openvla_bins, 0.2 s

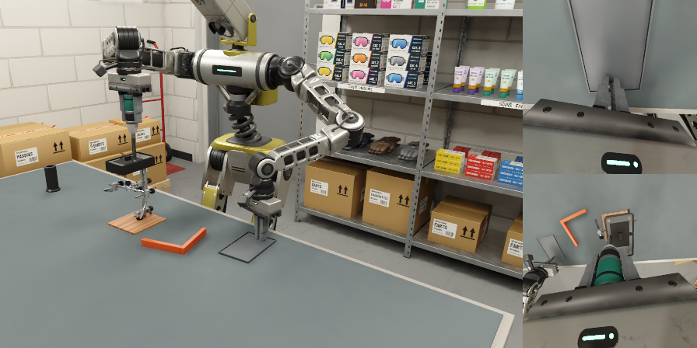R -355 -155 1230, -3 95 32, -88 -18 44, 34. L -1 175 1266, -2 95 33, -67 -25 70, 7. Base. Camera 595, 2 -94 -33

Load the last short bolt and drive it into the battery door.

128 128 128 128 128 128 0 128 125 127 128 128 128 17 128 128 128
